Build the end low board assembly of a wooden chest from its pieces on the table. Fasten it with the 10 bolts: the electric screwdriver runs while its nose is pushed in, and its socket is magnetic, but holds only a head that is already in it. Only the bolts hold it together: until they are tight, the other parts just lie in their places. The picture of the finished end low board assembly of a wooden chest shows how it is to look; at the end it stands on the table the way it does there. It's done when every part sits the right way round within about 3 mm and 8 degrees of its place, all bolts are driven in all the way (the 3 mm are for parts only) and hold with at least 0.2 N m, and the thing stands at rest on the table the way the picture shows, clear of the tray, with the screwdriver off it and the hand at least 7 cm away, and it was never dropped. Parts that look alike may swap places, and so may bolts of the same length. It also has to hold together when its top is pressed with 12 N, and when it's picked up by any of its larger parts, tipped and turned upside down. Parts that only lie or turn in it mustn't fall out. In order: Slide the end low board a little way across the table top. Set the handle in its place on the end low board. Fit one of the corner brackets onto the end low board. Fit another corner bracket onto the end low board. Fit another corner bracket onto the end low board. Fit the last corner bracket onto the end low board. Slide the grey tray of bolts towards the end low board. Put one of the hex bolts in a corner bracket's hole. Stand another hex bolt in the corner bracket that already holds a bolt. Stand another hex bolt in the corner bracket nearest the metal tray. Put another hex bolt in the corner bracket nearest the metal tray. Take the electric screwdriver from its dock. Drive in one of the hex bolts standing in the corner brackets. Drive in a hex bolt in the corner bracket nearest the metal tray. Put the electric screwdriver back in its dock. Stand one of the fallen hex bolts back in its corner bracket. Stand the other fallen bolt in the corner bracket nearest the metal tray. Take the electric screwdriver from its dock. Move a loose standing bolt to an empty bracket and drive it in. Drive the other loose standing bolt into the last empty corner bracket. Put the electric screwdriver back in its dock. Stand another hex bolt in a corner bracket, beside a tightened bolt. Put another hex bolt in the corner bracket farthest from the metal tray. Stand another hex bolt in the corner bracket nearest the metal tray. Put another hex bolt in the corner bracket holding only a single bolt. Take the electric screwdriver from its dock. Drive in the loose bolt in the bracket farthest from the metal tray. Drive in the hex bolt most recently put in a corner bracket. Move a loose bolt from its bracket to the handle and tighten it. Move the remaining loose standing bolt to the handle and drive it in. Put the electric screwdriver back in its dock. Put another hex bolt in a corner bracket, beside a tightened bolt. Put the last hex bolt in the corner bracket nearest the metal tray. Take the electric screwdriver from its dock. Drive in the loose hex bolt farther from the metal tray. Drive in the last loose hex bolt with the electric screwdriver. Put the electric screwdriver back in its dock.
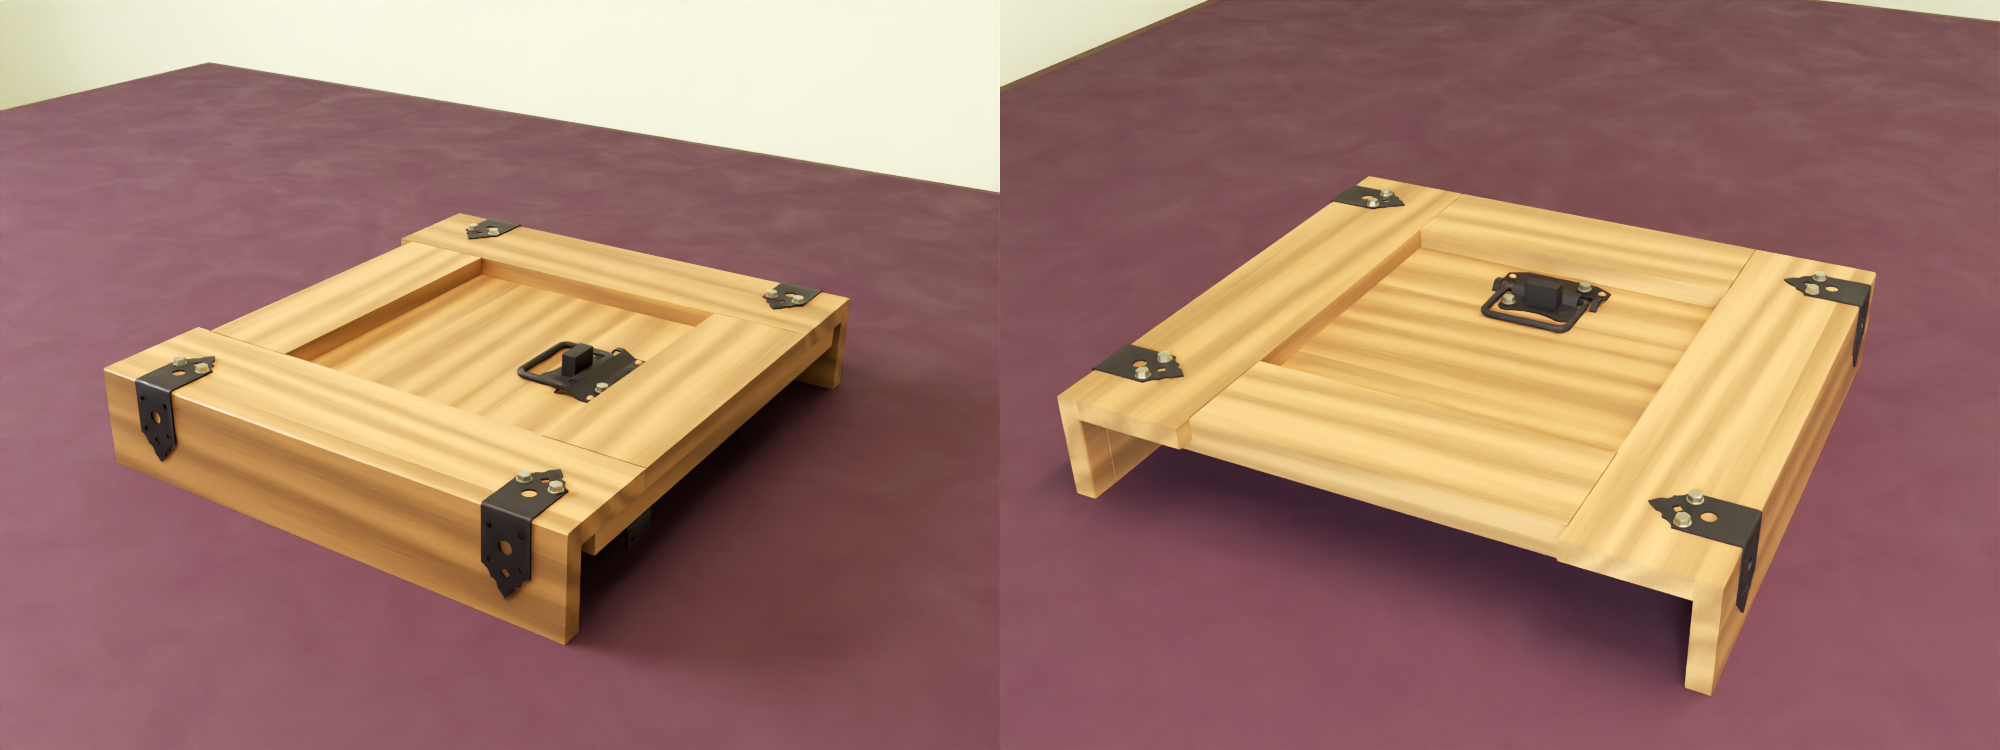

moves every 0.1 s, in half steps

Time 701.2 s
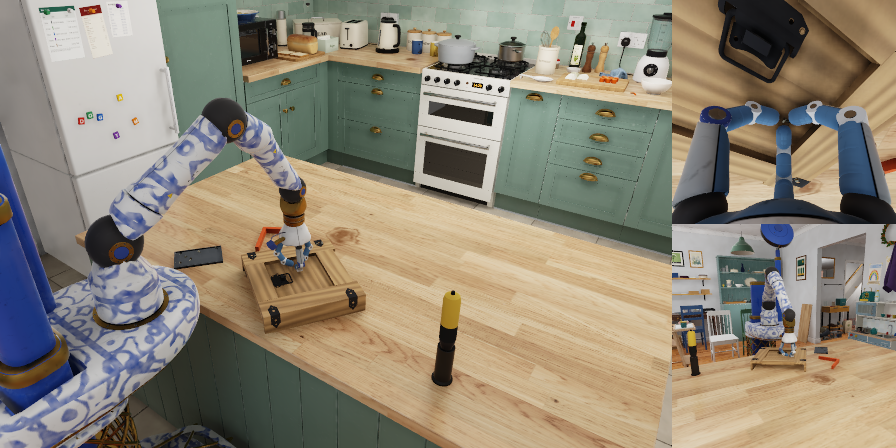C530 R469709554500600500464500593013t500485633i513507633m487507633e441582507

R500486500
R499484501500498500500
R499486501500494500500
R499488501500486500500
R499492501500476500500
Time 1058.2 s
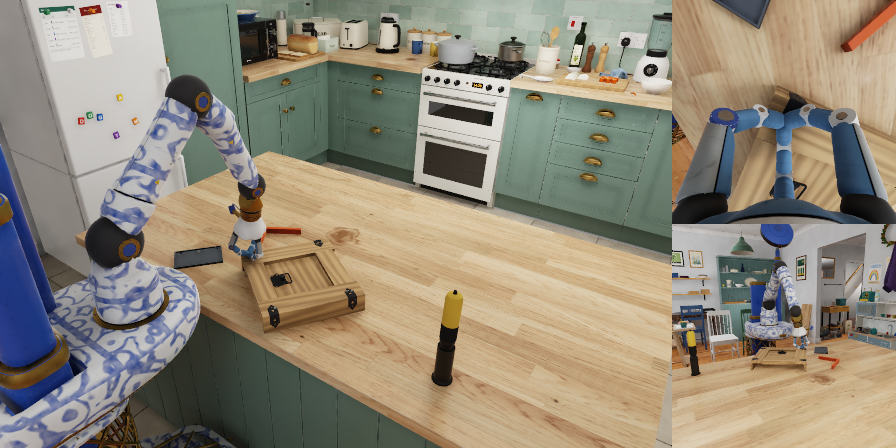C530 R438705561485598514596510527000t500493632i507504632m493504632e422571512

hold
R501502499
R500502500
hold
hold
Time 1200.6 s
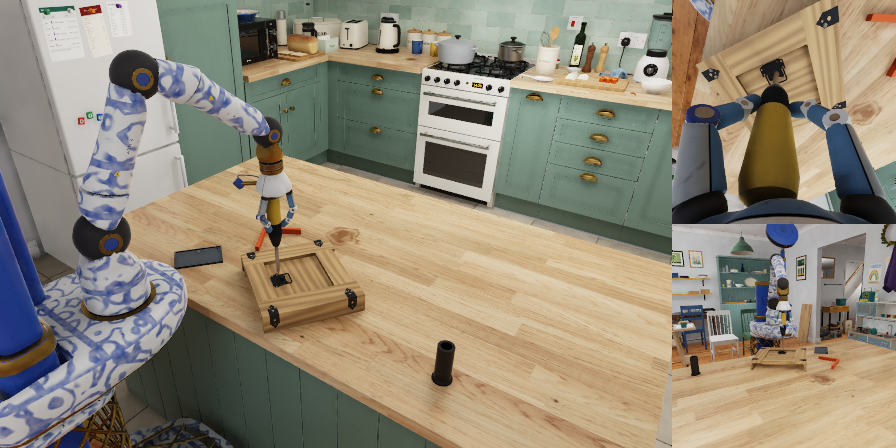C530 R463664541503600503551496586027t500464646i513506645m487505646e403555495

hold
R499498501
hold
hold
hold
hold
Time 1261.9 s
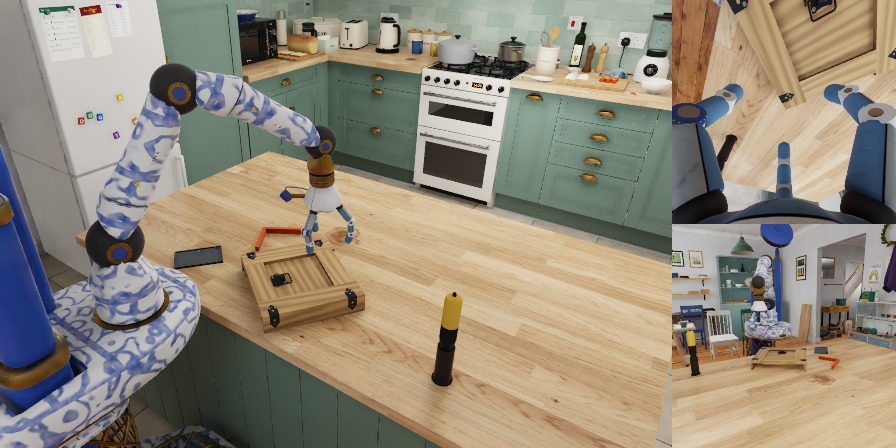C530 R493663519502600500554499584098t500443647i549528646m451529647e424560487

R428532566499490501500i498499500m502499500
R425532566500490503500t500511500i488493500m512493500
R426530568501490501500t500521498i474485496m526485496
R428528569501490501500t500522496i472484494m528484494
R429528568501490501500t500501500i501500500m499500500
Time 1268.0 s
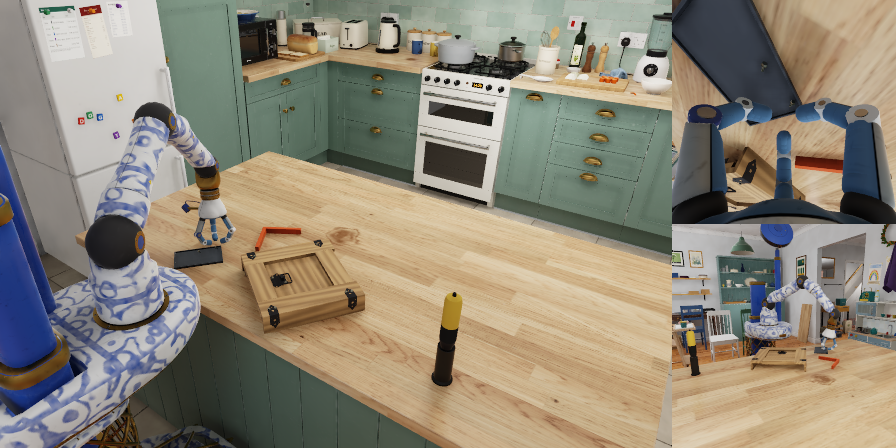C530 R406713591504598478569513572031t500476632i521512633m480512633e390594542

R495504494490528495500t500497500
R496504496493522495500t500497500i503502500m497502500
R497508497496514498500
R499512499499506499500
R500514500
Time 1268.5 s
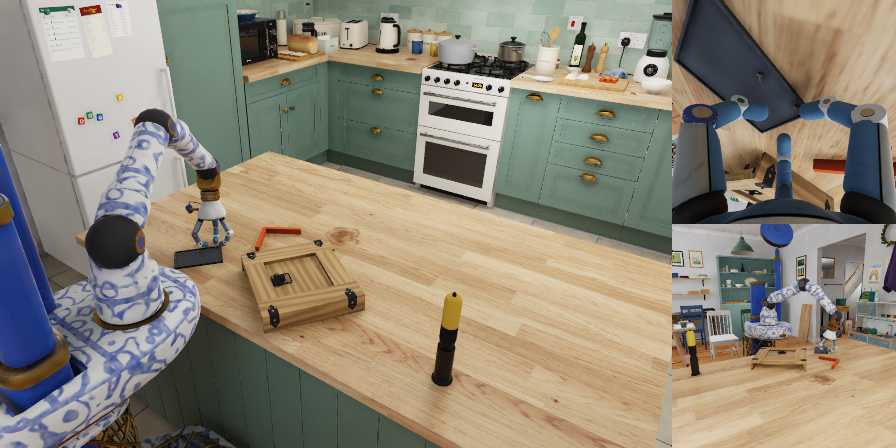C530 R405714590502596472580515558039t500473632i524514633m476514633e389598544

R500512497500500500500
R502510496
R502506493
R500502492
R500500489
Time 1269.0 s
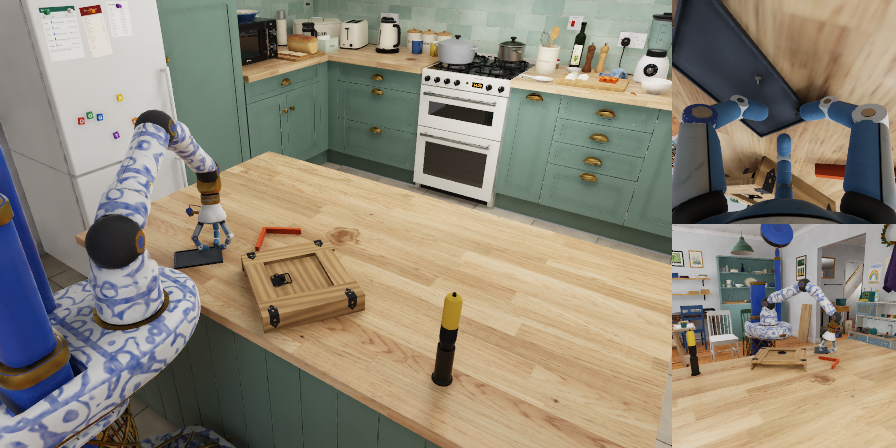C530 R406717588503596472580514558040t500472632i524514632m476514633e389599544

R500502489
R500502489
R500500489
R500500489
R502494490
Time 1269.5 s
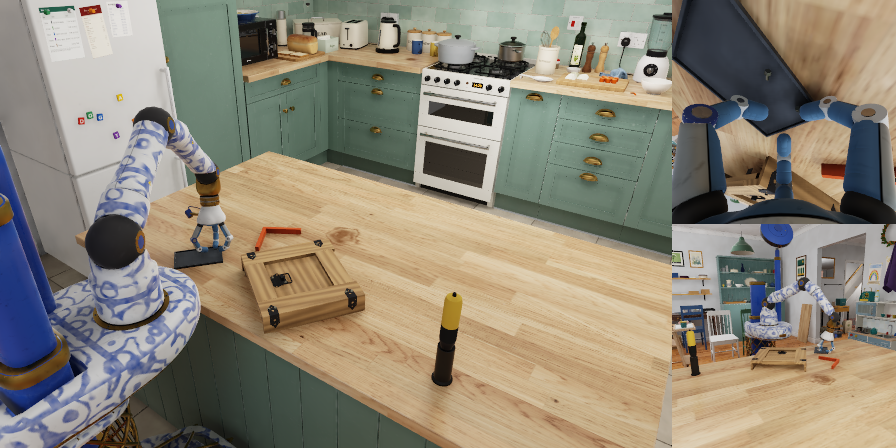C530 R406717586503596472580514558039t500472632i524514632m476514633e389597543

R500482497i501501501
R500476503
R500484503
hold
Ri500500499
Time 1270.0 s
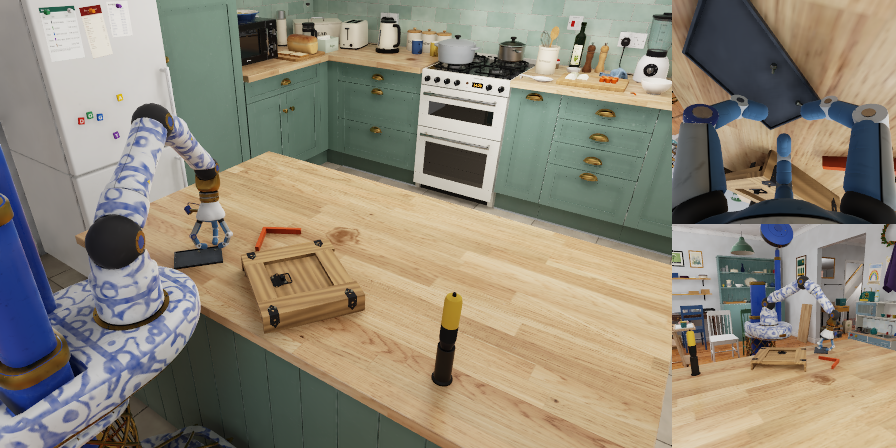C530 R406713585503596472580515558040t500472632i524514632m476514633e389595542

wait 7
Rt500503500i498498500m502499500
R504496499507506499500t500503499i497498499m504498498
R509494498514514501500t500507496i490494495m510494494
R513494496520520501500t500513493i483490489m518490488
R516494499523524498500t500513493i483490489m517490489
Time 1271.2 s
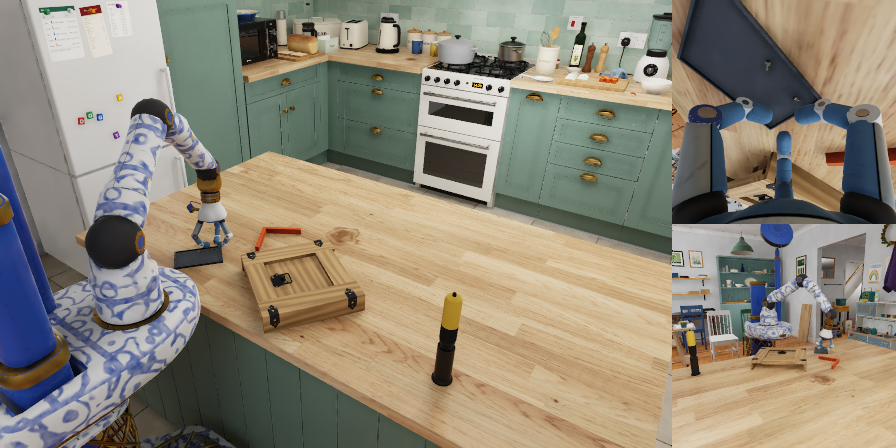C530 R407713585500598481585510551021t500480629i516509628m485509627e390590539

R513492499523524498500t500514494i484491489m516491489
R511492498523520498500t500509497i490494496m510494496
R510494499518516499500t500508499i490496497m510495498
R508496500513512499500t500510497i487494493m513493494
R504498502507508499500t500510496i486494491m514493491
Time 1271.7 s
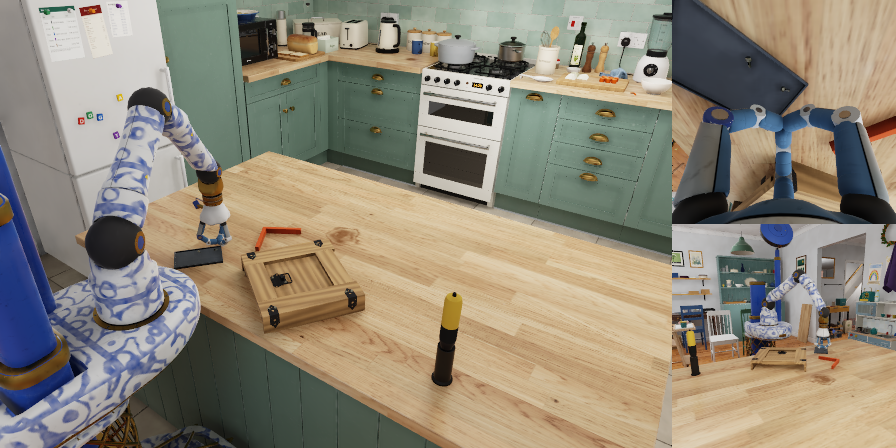C530 R410711586500600497593501538000t500491626i507502626m494503626e392583534

Rt500494506i506505506m493505506
Rt500493505
hold
hold
hold
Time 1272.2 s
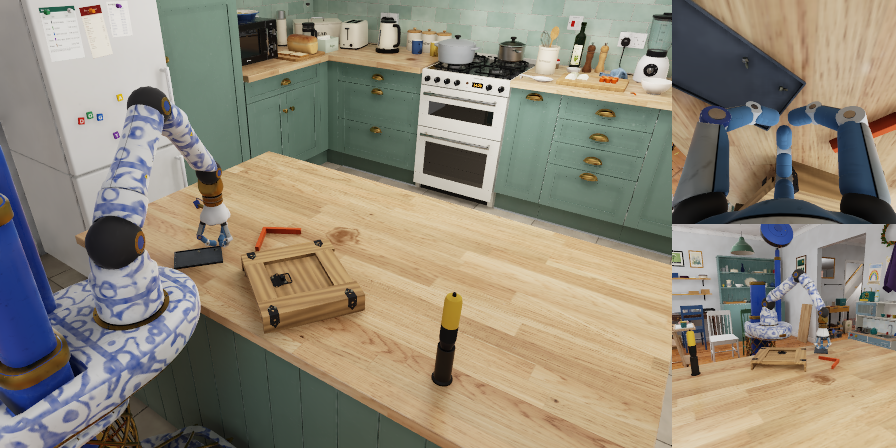C530 R411711586500600499593500535013t500485632i513507632m487507632e391583534

hold
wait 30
R497502500501500501500
R490508507506502500500
R483516511511504500500
R478520512513504499500t500501500
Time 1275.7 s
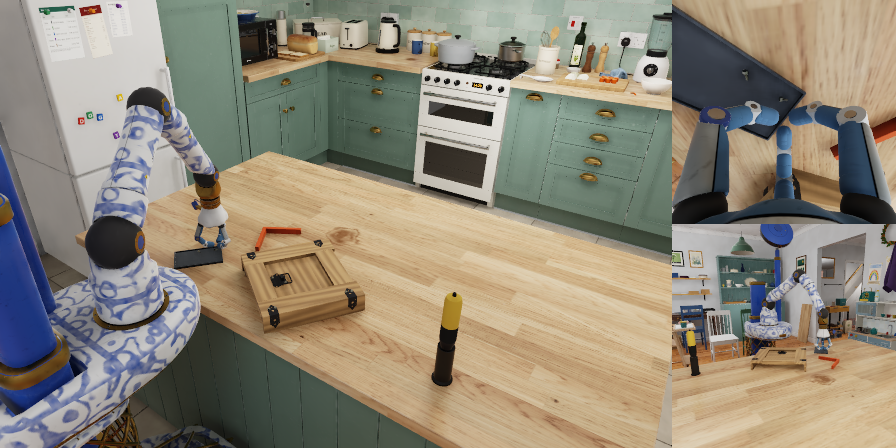C530 R408713588500600504594499534014t500485632i513507632m487508632e391583535

R480518510513504499500
R486514508
R493514504506500500500
R497514503503500500500
R500512500
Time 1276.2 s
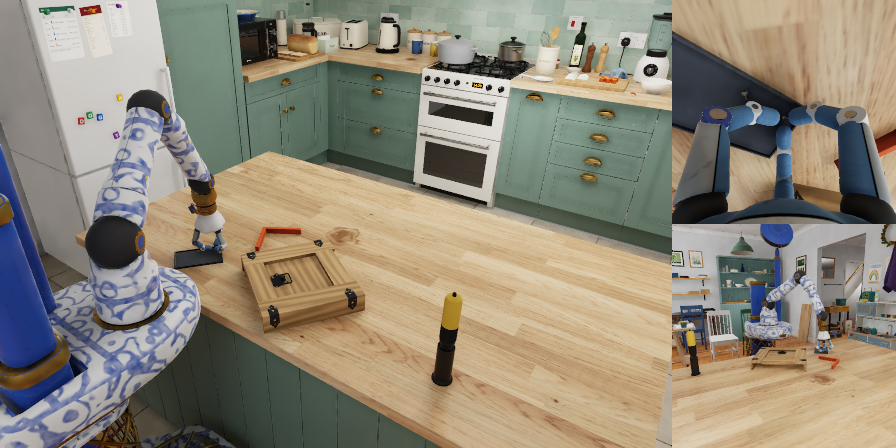C530 R406717590500600510595496532013t500486632i513507632m487508632e390585536

hold
hold
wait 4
R500502500
hold
R500504500
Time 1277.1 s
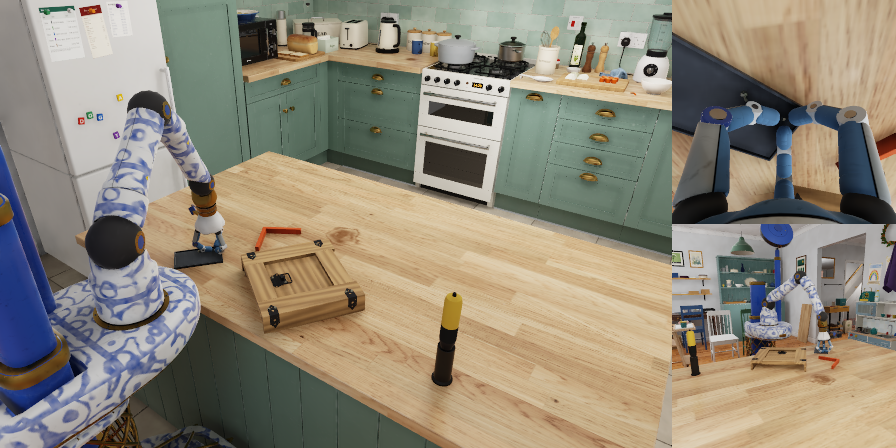C530 R406718590500600510595496532013t500486632i513507632m487508632e390585536

R500504500
R500504500
R500504500
R500500500m500500501
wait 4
Rm500499500
hold
Rt500504500i497498500m503498500
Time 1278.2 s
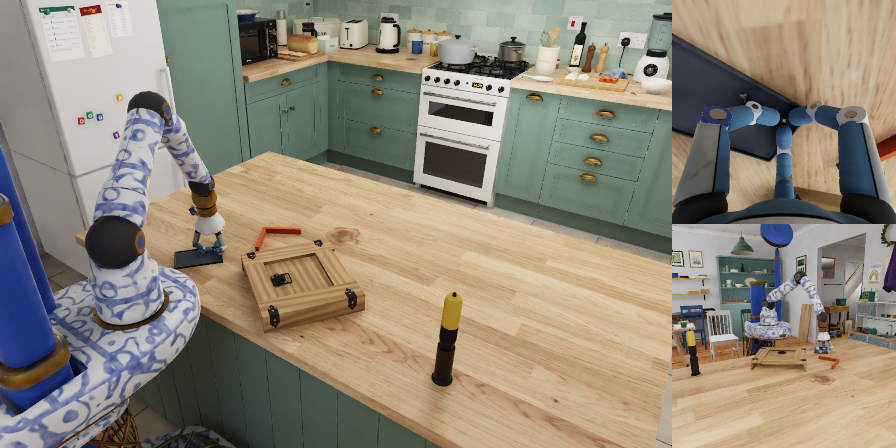C530 R406718590501600510595496532013t500486632i513507632m487507633e390586537

Rt500505500i496498500m504497500
R500502500i496498500m504497500
Rt500505500i496498500m505497500
Rt500504500i496498500m504498500
Rt500505500i496498500m505498500
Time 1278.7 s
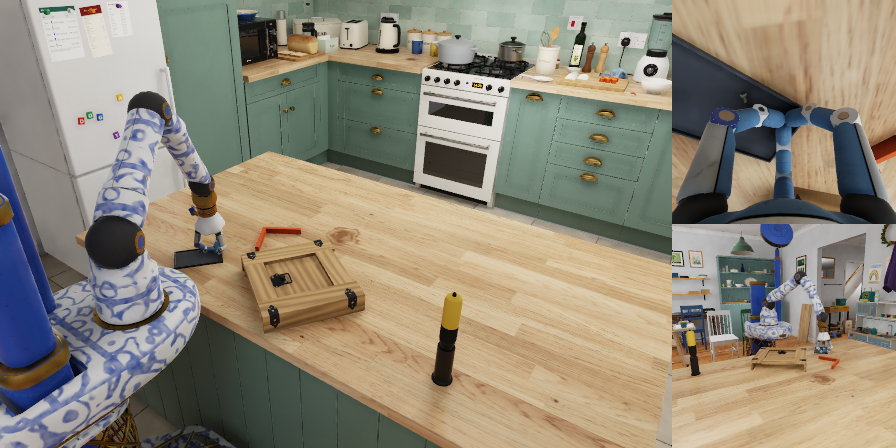C530 R406718589501600510595496532001t500492633i509505633m492504633e390586537

Rt500501499i498499498m502499499
Rt500502497i495497495m504498496
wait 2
Ri496498497
Rm504499498
hold
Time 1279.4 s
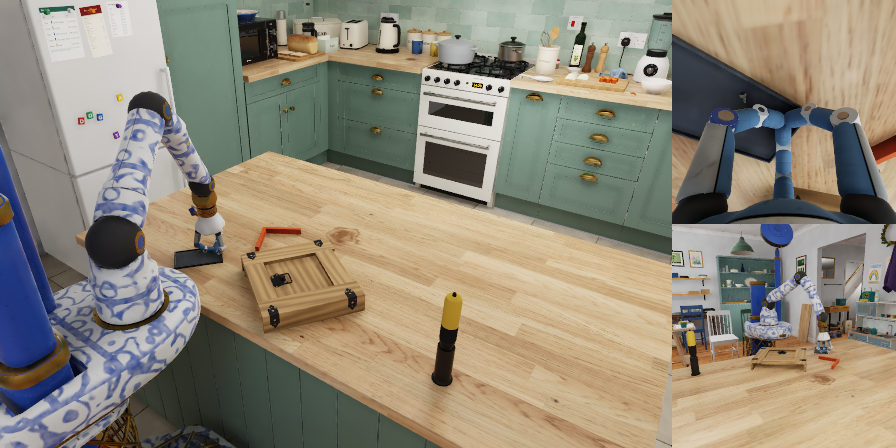C530 R406719590501600510595496532001t500492632i508504632m493503632e390586537

hold
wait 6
R500492500
R499482501
R499464501
R500446500
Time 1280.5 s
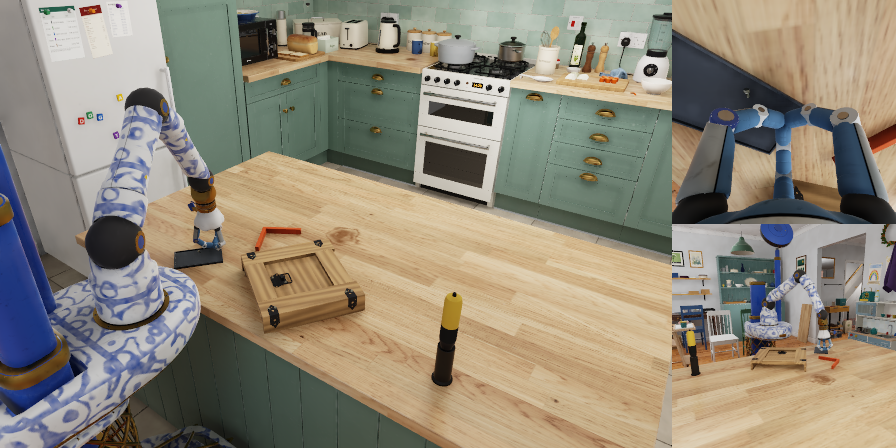C530 R406713590500599510595496532001t500492632i508504632m493503632e390583535

R510428493500502500500
R520420484500508500500
R542440466499522501500
R564468452496538504500
R577488442496546504500
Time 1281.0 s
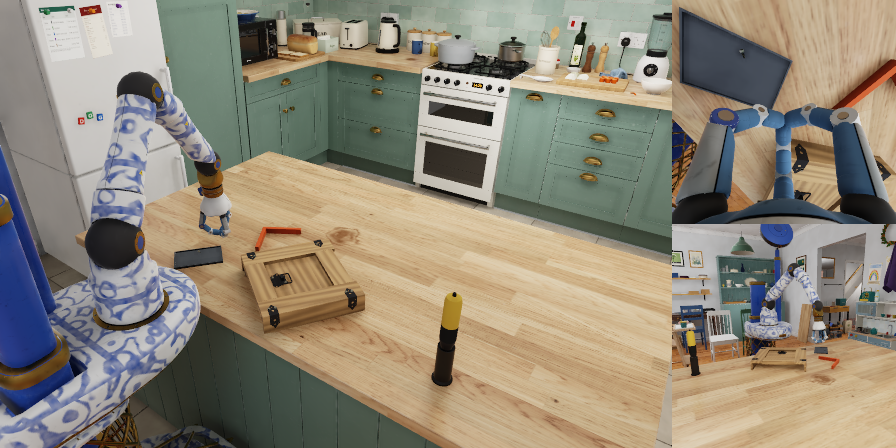C530 R417699581501600509599498513001t500492632i508504632m493503632e392572525

R579496438496548504500
R579498435496548504500
R583498437496546504500
R586498434497546503500
R586500431497548503500
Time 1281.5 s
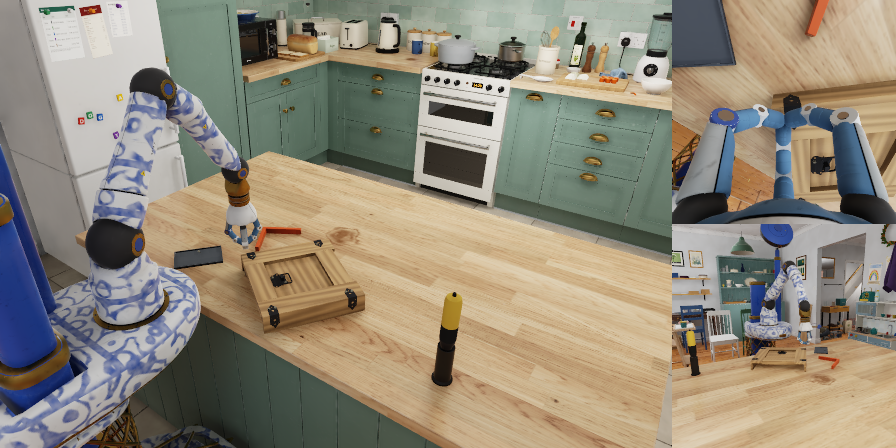C530 R436698564500600506596502474001t500492632i508504632m493503632e401569520

R586502431497548503500
R585502433497548503500
R582502435496546501500
R581502434496546501500
R581502434496548501500
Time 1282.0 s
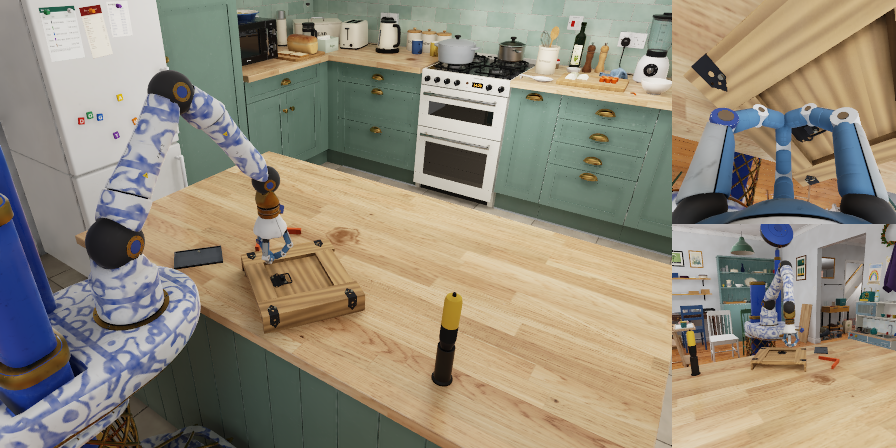C530 R460699542500600503573503431001t500492632i508504632m493503632e412570517

R581500434496546501500
R583500434496546501500
R582500435497546500500
R567506446497538500500
R547516459497530500500m503499498
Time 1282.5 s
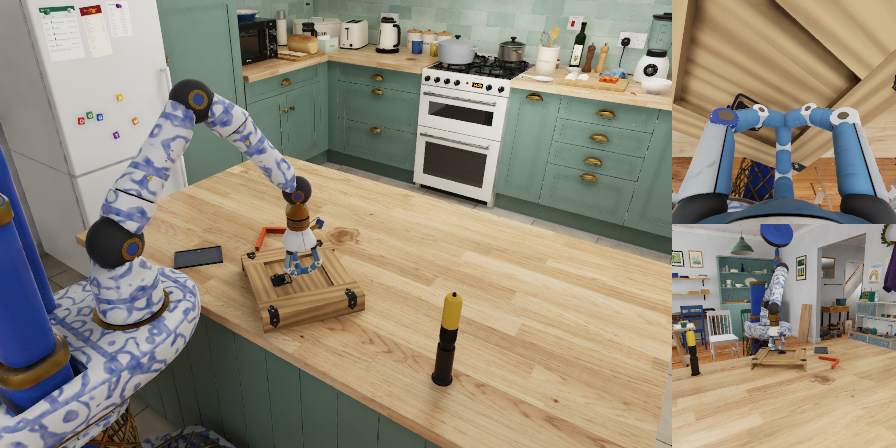C530 R479700525499600501540501409001t500492632i508504632m493503632e422574516

R528528477499518499500
R510536493
R500534500
R499524501
R500516500
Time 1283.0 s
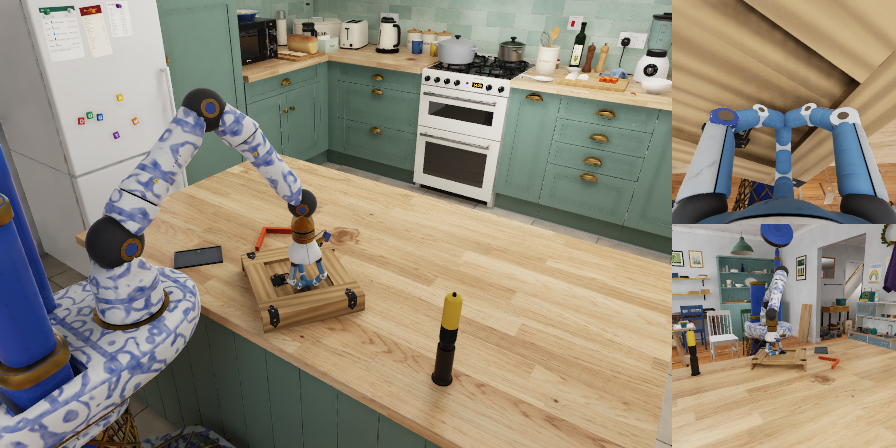C530 R481708523500600500536500407001t500492632i508504632m493503632e428579518

R500510500
R500506500
hold
Ri496499497
Rm503499499
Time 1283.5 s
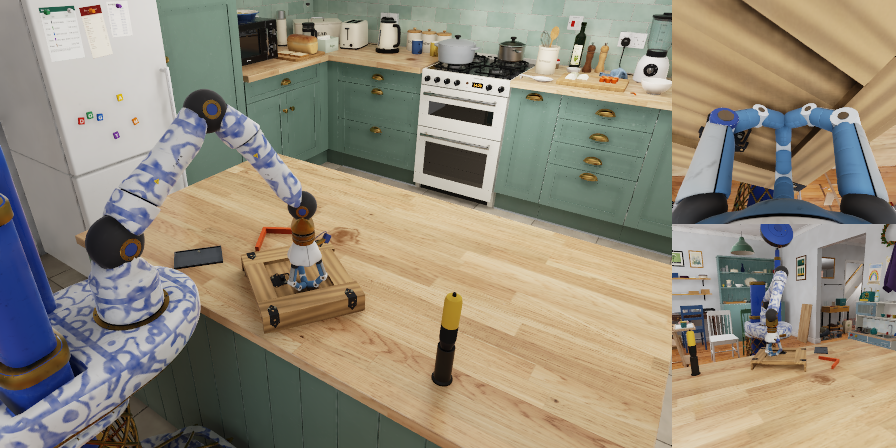C530 R481709523500600500536500407001t500492632i508505632m493504632e428580518

hold
hold
Rt500501499i498499499m502499499
Rt500501500i499500500m501500500
Rt500499500i501500500m499500500
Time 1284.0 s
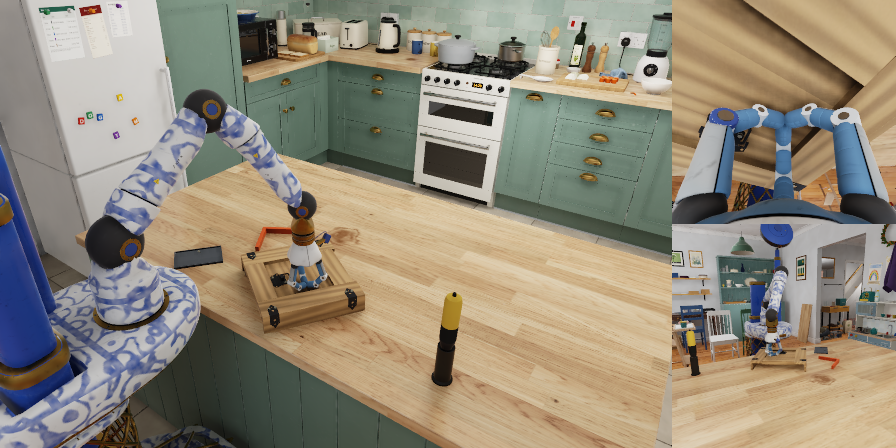C530 R481709523500600500536500407001t500492632i508505632m493504632e428580518

Rt500498500i502501500m498501500
Rt500497500i502501500m498502500
Rt500497500i503502500m497502500
Rt500496500i504502500m496502500
Rt500496500i503502500
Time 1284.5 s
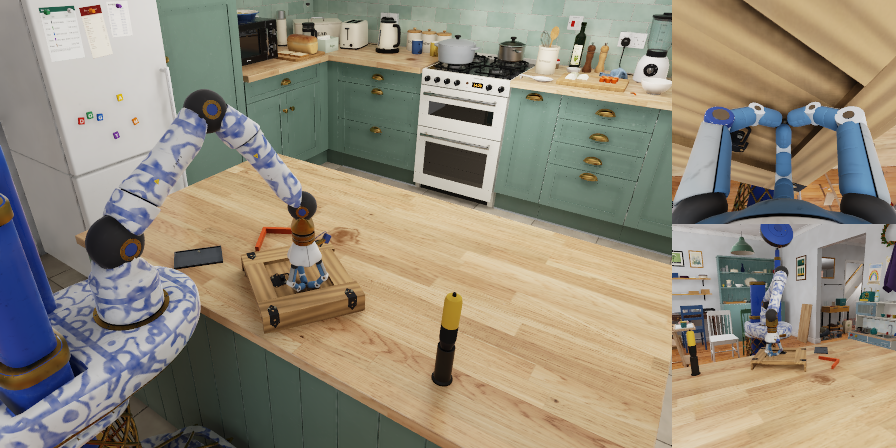C530 R481709523500600500536500407008t500489632i511507632m489505632e429580518

Rt500498500i501501500m498501500
hold
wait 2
R500496500
R500490500
R499484499t500499500
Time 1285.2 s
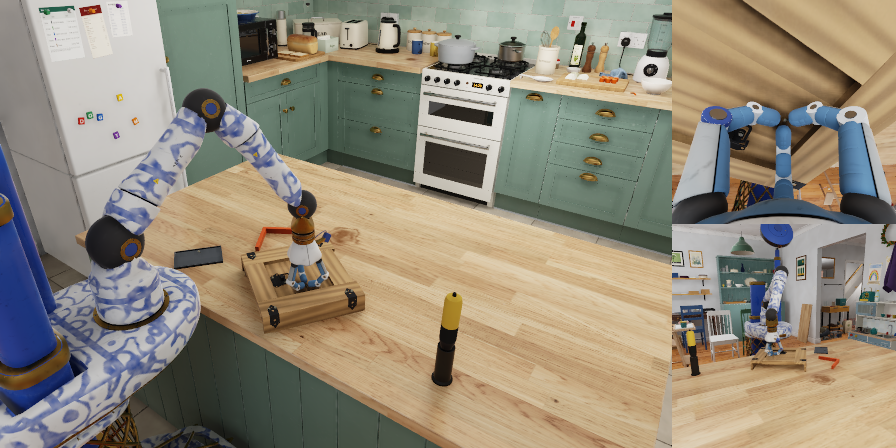C530 R481708523500600500536500407012t500486632i512508632m488506632e428580518

R500482497500496500500m500501501
R500484497500490500500t500499501i501500501
R502490496499482501500
R502494496499472501500
R503494494500462500500
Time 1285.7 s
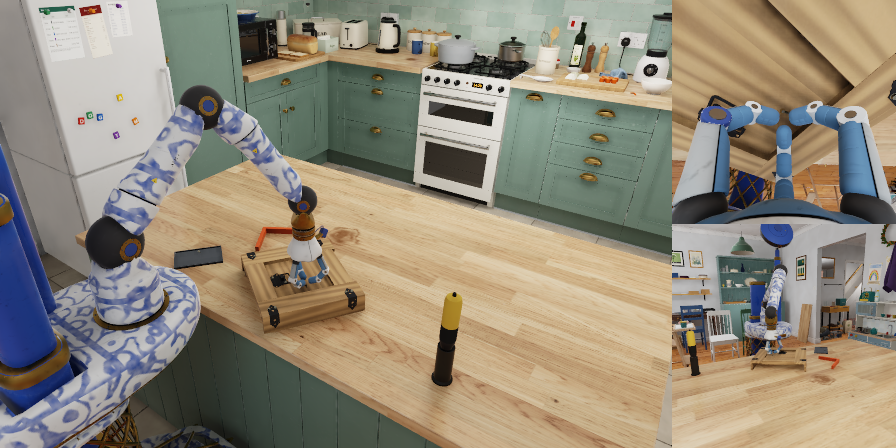C530 R482705522499600500548500412013t500485633i513508633m487507633e428577516

R503492492500456500500
R503492492500450500500
R503492492500446500500
R503490492500446500500
R503490492500450500500
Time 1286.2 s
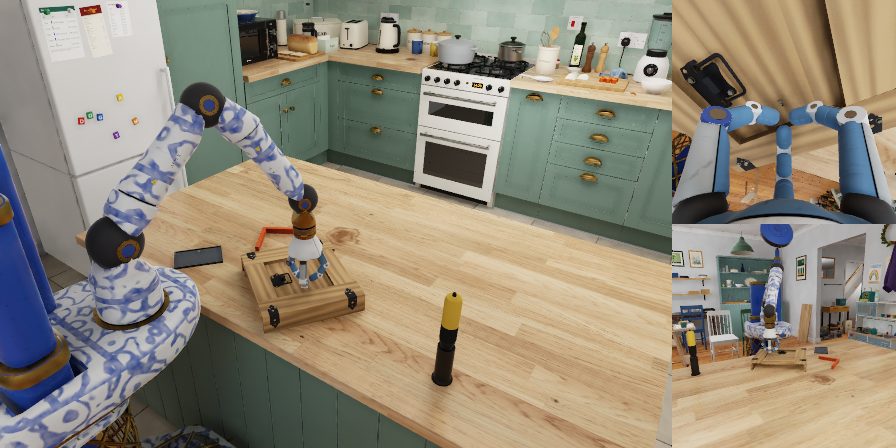C530 R484702521500600500585500447013t500485633i513508633m487507633e430574510

R503492492500452500500
R502492493500456500500
R502492493500462500500
R503494494500472500500
R502496496501478501500
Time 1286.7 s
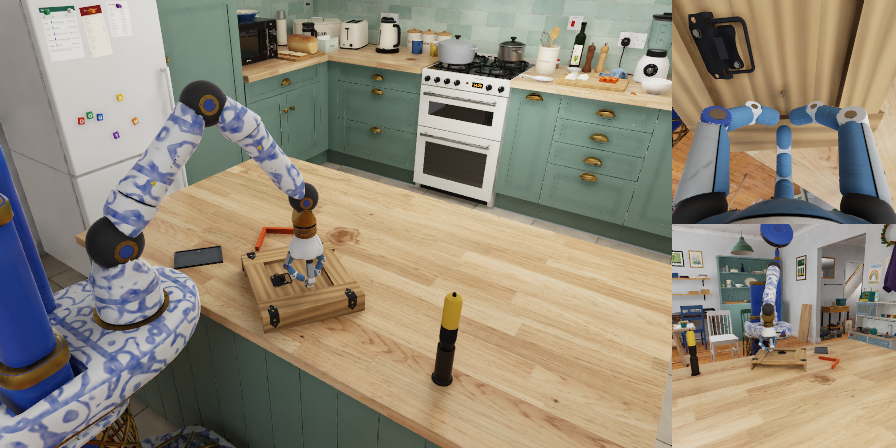C530 R485701521500600500598500479013t500485633i513508633m487507633e431572505

R500498497500484500500
hold
hold
hold
hold
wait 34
